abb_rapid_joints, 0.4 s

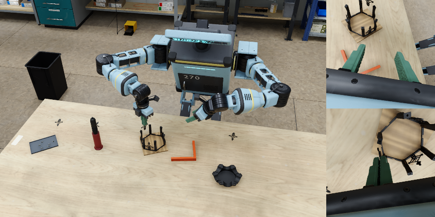R joints 127 56 -101 119 92 -84 95, 446 -256 878, -1 0 -100, 54 84 0, 2. L joints 121 34 -86 100 -56 63 131, 463 6 981, -24 -65 -72, -94 34 1, 60. Torso joints 366. Base. Camera 1745 185 2098, -75 -19 -64, -23 97 -3
T_ROB_R: MoveAbsJ [127.4,56.4,-101.1,119.3,91.7,-83.8,95.2], vmax, fine, tool0;
T_ROB_R: g_MoveTo 1.8;
T_ROB_L: MoveAbsJ [121.0,33.6,-85.8,100.5,-56.2,63.3,130.5], vmax, fine, tool0;
T_ROB_L: g_MoveTo 60.3;
Set_torso [366.5];
Set_base [0.0,0.0,0.0];

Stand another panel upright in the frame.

T_ROB_R: MoveAbsJ [125.6,56.2,-101.7,119.1,89.7,-82.3,95.5], vmax, fine, tool0;
T_ROB_R: g_MoveTo 0.0;
T_ROB_L: MoveAbsJ [121.0,33.6,-85.8,100.5,-56.2,63.3,130.6], vmax, fine, tool0;
